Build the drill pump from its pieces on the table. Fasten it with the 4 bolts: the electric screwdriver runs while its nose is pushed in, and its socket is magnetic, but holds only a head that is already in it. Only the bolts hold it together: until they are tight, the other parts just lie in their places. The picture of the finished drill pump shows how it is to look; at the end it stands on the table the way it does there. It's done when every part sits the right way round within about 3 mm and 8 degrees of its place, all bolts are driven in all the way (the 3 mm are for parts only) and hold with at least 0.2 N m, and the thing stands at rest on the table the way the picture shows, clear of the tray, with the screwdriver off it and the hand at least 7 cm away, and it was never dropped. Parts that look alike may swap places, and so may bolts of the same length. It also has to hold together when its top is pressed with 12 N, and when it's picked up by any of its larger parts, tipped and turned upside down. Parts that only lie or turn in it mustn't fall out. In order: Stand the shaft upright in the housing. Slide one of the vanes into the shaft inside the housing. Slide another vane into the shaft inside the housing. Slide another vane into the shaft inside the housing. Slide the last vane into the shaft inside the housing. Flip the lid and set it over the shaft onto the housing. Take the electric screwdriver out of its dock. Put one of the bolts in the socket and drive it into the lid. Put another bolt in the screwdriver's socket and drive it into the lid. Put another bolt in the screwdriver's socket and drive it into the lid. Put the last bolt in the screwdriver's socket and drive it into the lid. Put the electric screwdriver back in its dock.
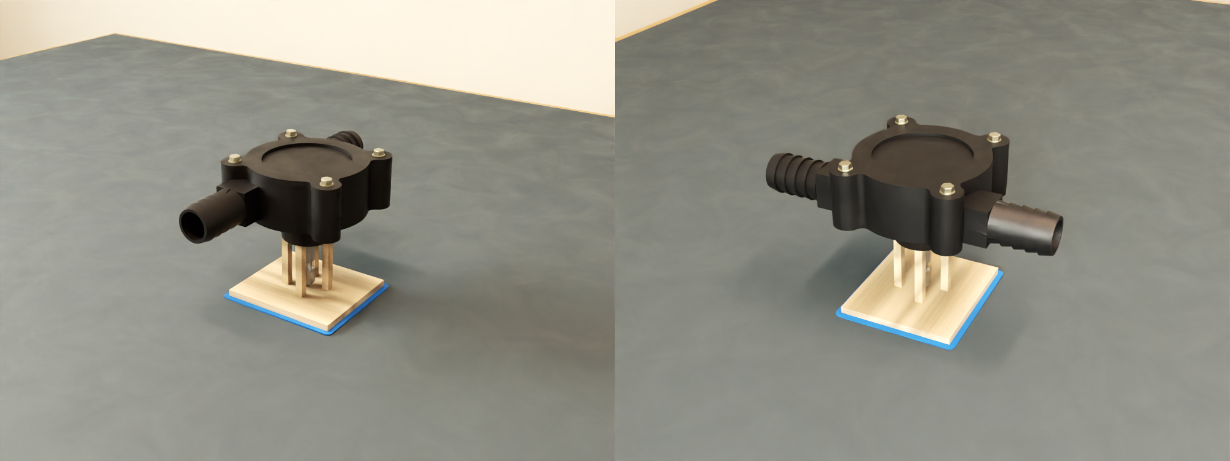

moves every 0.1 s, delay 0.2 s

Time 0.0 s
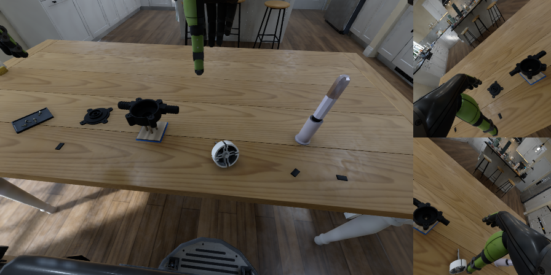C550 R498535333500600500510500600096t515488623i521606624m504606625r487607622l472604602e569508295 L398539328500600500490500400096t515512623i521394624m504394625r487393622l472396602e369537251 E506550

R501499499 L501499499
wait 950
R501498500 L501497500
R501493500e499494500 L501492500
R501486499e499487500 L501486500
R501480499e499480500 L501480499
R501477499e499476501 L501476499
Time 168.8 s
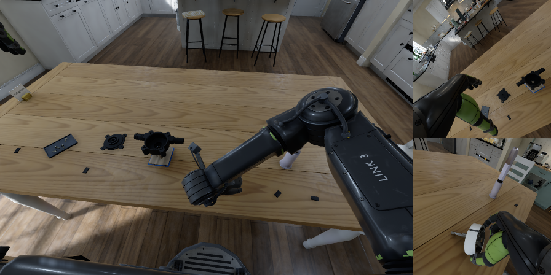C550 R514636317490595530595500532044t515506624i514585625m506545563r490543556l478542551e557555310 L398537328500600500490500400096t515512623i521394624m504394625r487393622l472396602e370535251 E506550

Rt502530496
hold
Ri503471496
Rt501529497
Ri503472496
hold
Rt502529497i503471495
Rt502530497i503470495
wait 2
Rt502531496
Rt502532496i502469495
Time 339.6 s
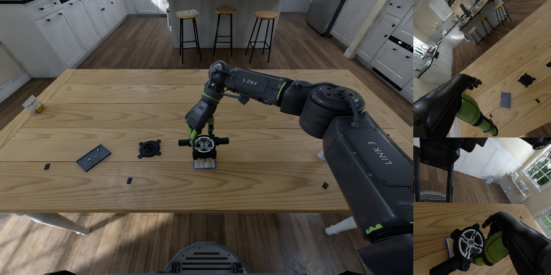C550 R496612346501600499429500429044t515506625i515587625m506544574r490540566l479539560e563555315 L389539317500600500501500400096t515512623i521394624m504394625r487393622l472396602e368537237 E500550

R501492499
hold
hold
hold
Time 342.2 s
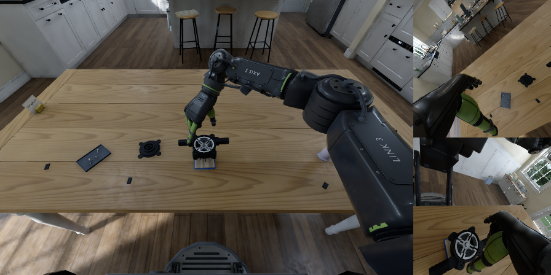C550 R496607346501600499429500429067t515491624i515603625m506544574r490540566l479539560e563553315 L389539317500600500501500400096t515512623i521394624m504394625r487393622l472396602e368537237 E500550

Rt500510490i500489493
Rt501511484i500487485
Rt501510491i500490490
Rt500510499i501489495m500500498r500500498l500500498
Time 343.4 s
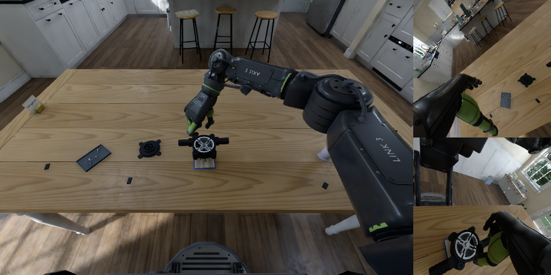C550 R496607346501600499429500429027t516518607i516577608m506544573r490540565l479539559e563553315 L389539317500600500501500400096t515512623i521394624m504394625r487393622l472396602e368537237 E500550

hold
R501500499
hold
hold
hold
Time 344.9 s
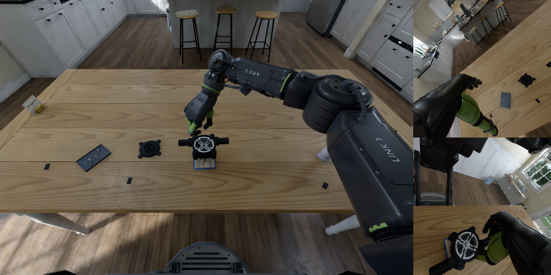C550 R496608346501600499429500429006t517532604i518562604m506543572r490540564l479539557e563553315 L389539317500600500501500400096t515512623i521394624m504394625r487393622l472396602e368537237 E500550

Rt500502501i500498501l500500501
Rt500502499i500497499m500500499
R505498497500499500500t501506497i501493497m500500497r500500497l500500498
R514495493500495498500t501500500i500500501m500501500r500500501l501500500
R525497489501492497500t500499501i499502501m500500501r500500501l500500501
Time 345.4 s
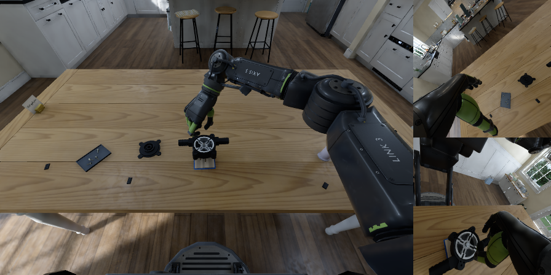C550 R496608346501600498430500429010t517529606i518564607m506543574r490540566l479539559e563553315 L389539317500600500501500400096t515512623i521394624m504394625r487393622l472396602e368537237 E500550

R535505483502490496500
R542513478502488495500i500501500
R544517476502486494500
R543518475502486494500
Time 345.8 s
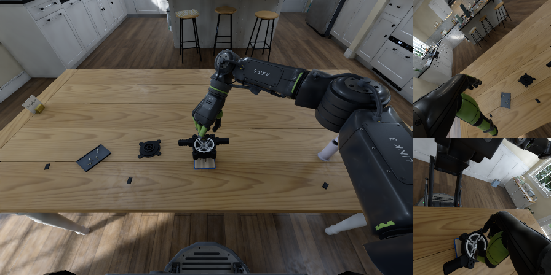C550 R508609341506600501439505421010t517529606i517565608m506543574r490540566l479539560e575552313 L389539317500600500501500400096t515512623i521394624m504394625r487393622l472396602e368537237 E500550

R542517474503486494500
R541517474503486494500e527496489
R540516475503486493500
R540515475503486493500
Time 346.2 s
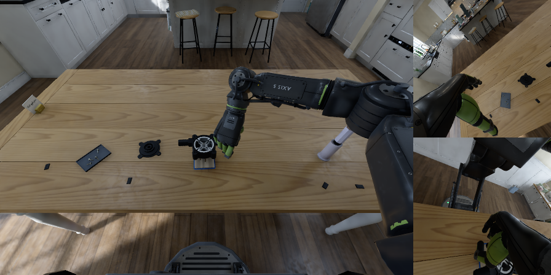C550 R526617331514599508458513410010t517529606i518565608m506543574r490540566l479539560e588552309 L389539317500600500501500400096t515512623i521394624m504394625r487393622l472396602e368537238 E500550

R541515474503486493500
R540514474503486494500
R539515472503485494500
R537515471502486494500
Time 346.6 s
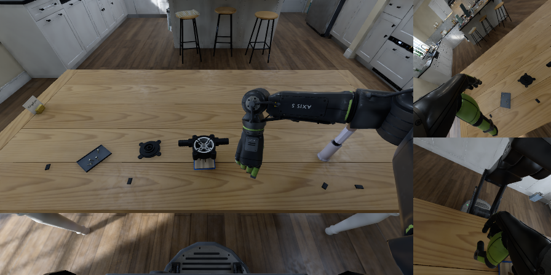C550 R544624320521596517480521404010t517529606i518565608m506543574r490540566l479539560e599552303 L389539317500600500501500400096t515512623i521394624m504394625r487393622l472396602e368538238 E500550

R537517470502487494500
R537518470502488494500
R538519467502488495500
R537518467502489496500
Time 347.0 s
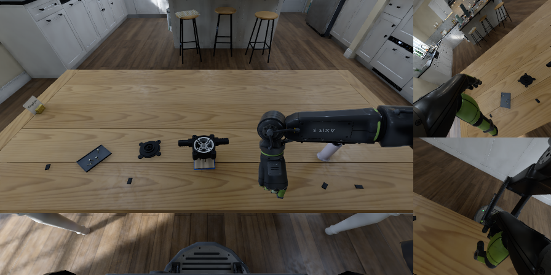C550 R560632308525593525503526403010t517529606i518565608m506543574r490540566l479539560e609554295 L389539317500600500501500400096t515512623i521394624m504394625r487393622l472396602e368538238 E500550

R533517470501490496500
R527514476501492497500
R520509484501495498500
R513505491500497498500e506499493
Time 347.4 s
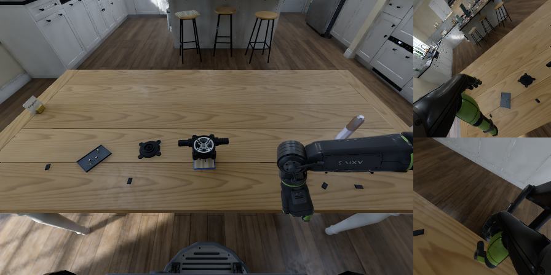C550 R575640296526591532520527406010t517529606i518565608m506543574r490540566l479539560e618557285 L389539317500600500501500400096t515512623i521394624m504394625r487393622l472396602e367538238 E500550

R507502496
hold
hold
hold
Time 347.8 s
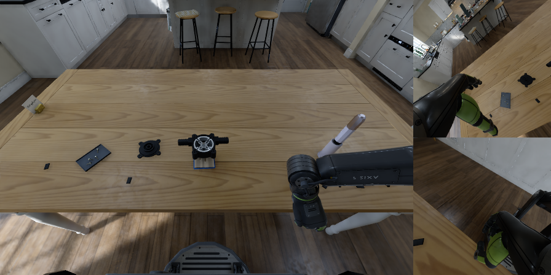C550 R580640293526590534524527407010t517529606i518565608m506543574r490540566l479539560e620555283 L389538317500600500501500400096t515512623i521394624m504394625r487393622l472396602e368536238 E500550

hold
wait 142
R501497500500501500500
R504490501500504501500
R508483503501508502500
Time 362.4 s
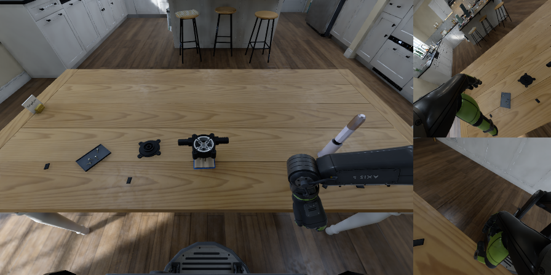C550 R580640293527591533524527407010t517529606i518565608m506543574r490540566l479539560e620555283 L389538317500600500501500400096t515512623i521394624m504394625r487393622l472396602e368536238 E500550

R512481505501512503500
R515484508500515503500
R516487510500517503500
R515490510501518502500
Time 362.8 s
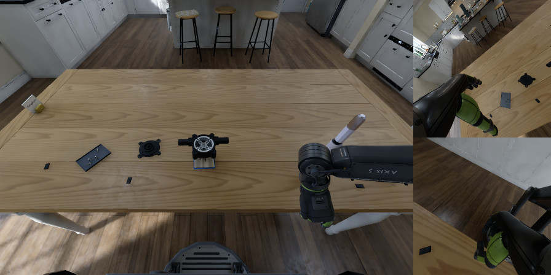C550 R585633295528591529507528404010t517529606i518565608m506543574r490540566l479539560e625552275 L389538317500600500501500400096t515512623i521394624m504394625r487393622l472396602e368536238 E500550

R513493509501518502500
R512495508500518502500
R511495507500518503500
R511496507501519503500e504497491
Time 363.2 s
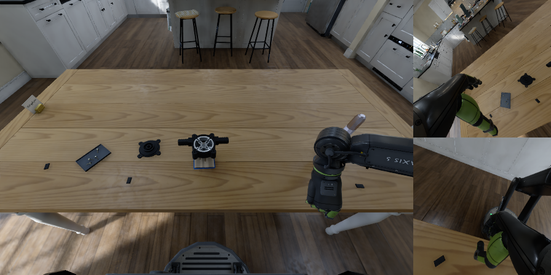C550 R590630299532592521479529406010t517529606i518565608m506543574r490540566l479539560e628551268 L389538317500600500501500400096t515512623i521394624m504394625r487393622l472396602e368536238 E500550

R511497506501519502500
R510498506500518502500
R510499505500518502500
R510498505500518502500
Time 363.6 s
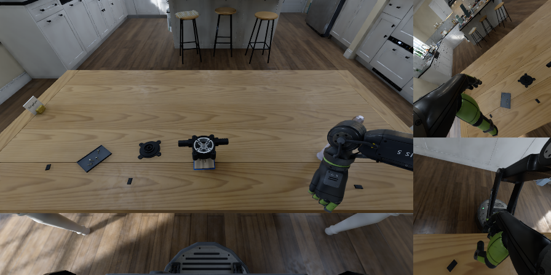C550 R595630301533594512453528416010t517529606i518565608m506543574r490540566l479539560e629552264 L389540317500600500501500400096t515512623i521394624m504394625r487393622l472396602e367538238 E500550

R509499505500518502500
R508499505500518502500
R508499506500518502500
R508499506500518503500
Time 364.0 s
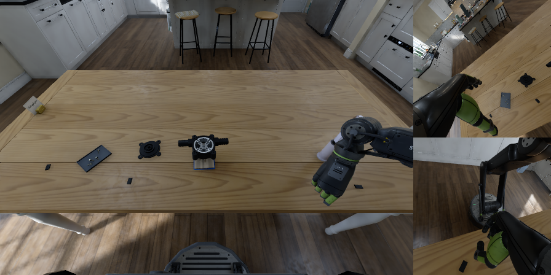C550 R599630303532595503431526432010t517529606i518565608m506543574r490540566l479539560e630552261 L389540317500600500501500400096t515512623i521394624m504394625r487393622l472396602e367538238 E500550

R508500506500518503500
R508500505499518502500
R508501505499518502500
R508501506500518503500
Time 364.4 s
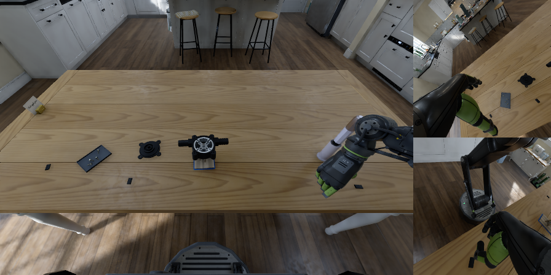C550 R602630306528596493414522454010t517529606i518565608m506543574r490540566l479539560e631553259 L389540317500600500501500400096t515512623i521394624m504394625r487393622l472396602e367538238 E500550

R508501506500518503500
R507502505499518503500
R507502504499518503500
R508502505499518503500
